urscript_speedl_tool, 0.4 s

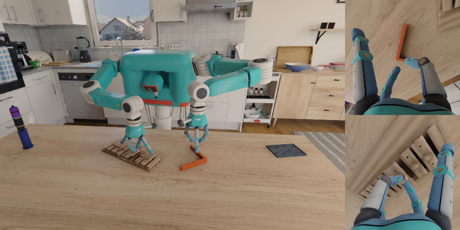R -177 480 728, -3 100 2, -50 0 -86, 4, tips 0 -7 123, 90 0 114, 0 10 123, -87 0 116. L 92 411 678, 0 100 0, -99 0 11, 18, tips 0 15 123, 90 0 114, 0 -16 123, -96 0 109. Base. Camera 535, -1 40 92, 100 2 0

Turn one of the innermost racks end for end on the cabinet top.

speedl(in_tool([0.000, -0.001, 0.007, 0.00, 0.00, 0.00]), a=5) # right
rq_move(255) # right
set_thumb([0.000, 0.000, 0.000]) # right
set_index([0.000, 0.000, 0.000]) # right
set_middle([0.000, 0.000, 0.000]) # right
set_ring([0.000, 0.000, 0.000]) # right
speedl(in_tool([0.000, 0.000, 0.000, 0.00, 0.00, 0.00]), a=5) # left
rq_move(219) # left
set_thumb([0.000, 0.000, 0.000]) # left
set_index([0.000, 0.000, 0.000]) # left
set_middle([0.000, 0.000, 0.000]) # left
set_ring([0.000, 0.000, 0.000]) # left
set_base([0.000, 0.000, 0.000])
